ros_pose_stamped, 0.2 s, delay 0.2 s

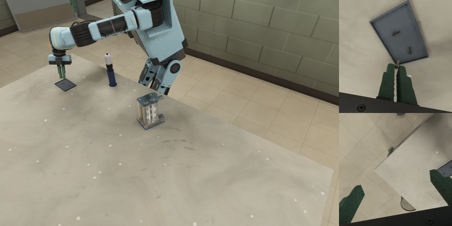R 358 -243 361, 0 0 -100, 0 100 0, 110. L 535 24 76, 18 26 -95, -96 25 -11, 6. Base. Camera 460 1340 853, -31 -67 -67, -91 42 0
right_pose: {position: {x: 0.3576, y: -0.2432, z: 0.3605}, orientation: {x: 0.000, y: -1.000, z: -0.001, w: 0.001}}
right_gripper: {position: 0.1100}
left_pose: {position: {x: 0.5354, y: 0.0243, z: 0.0758}, orientation: {x: -0.609, y: 0.776, z: 0.049, w: 0.155}}
left_gripper: {position: 0.0060}
base: {forward: 0.0000, left: 0.0000, turn_left: 0.000}

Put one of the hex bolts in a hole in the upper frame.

right_pose: {position: {x: 0.3576, y: -0.2433, z: 0.3605}, orientation: {x: 0.000, y: -1.000, z: 0.000, w: 0.001}}
left_pose: {position: {x: 0.5230, y: 0.0239, z: 0.0986}, orientation: {x: -0.726, y: 0.674, z: 0.018, w: 0.137}}
left_gripper: {position: 0.0000}
base: {forward: -0.0001, left: 0.0002, turn_left: 0.000}
